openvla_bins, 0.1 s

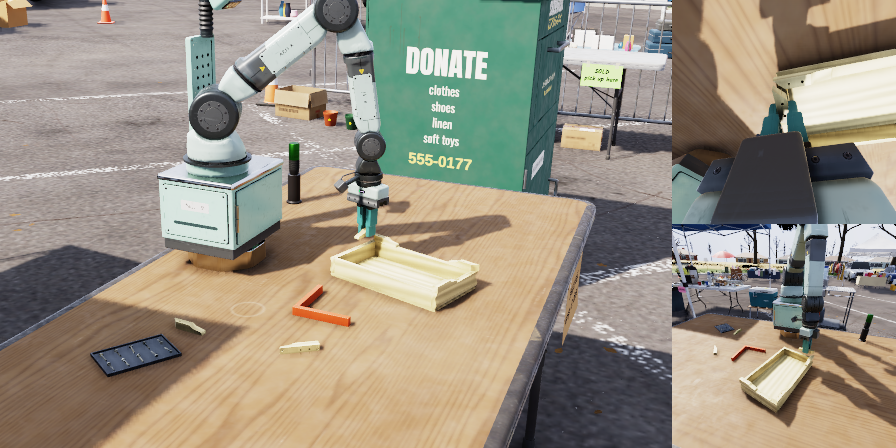R 77 15 2001, -2 94 34, 76 24 -61, 13. Camera 770, 2 -94 -34

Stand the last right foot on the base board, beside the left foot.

128 130 129 127 128 128 0
